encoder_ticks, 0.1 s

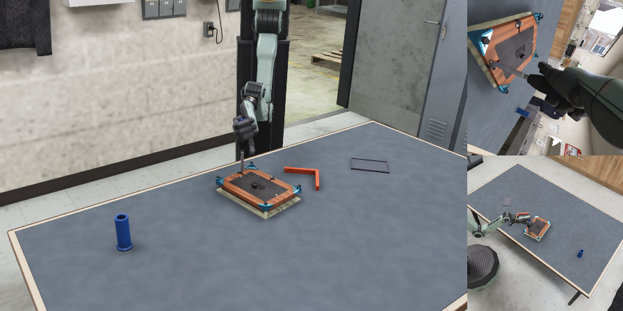R joints 13 12 118 -6 -60 -75, 686 -204 184, 49 -79 -37, 84 54 -6, 0, tips 81 114 94, 28 40 87, 7 37 71, -16 37 60. Torso joints 537. Base. Camera 2132 -265 836, -90 5 -44, 5 100 1
2201,2189,3392,1981,1361,1200,0,81,114,94,28,40,87,7,37,71,-16,37,60,537,0,0,2048

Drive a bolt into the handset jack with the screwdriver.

2202,2187,3387,1982,1363,1198,0,79,115,96,28,41,80,7,41,69,-16,39,58,537,0,0,2048
